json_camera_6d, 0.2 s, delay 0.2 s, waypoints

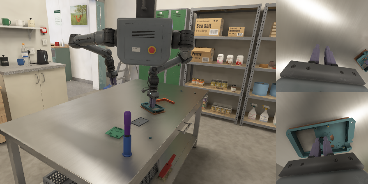R 117 110 1450, -3 95 30, -54 -27 80, 14. L -223 -76 1658, 15 91 38, 93 0 -37, 20. Base. Camera 561, 3 -96 -29
{"right": {"position": [0.117, 0.110, 1.450], "rotation": [-0.838, 0.136, -0.528, -0.545, -0.266, 0.795], "gripper": 0.014}, "left": {"position": [-0.223, -0.076, 1.658], "rotation": [0.342, -0.408, 0.847, 0.928, 0.000, -0.374], "gripper": 0.020}, "base": [0.000, 0.000, 0.000]}

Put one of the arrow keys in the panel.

{"right": {"position": [0.117, 0.114, 1.451], "rotation": [-0.843, 0.138, -0.520, -0.537, -0.260, 0.802], "gripper": 0.011}, "left": {"position": [-0.223, -0.076, 1.658], "rotation": [0.342, -0.409, 0.846, 0.928, 0.003, -0.373], "gripper": 0.020}, "base": [0.000, 0.000, 0.000]}
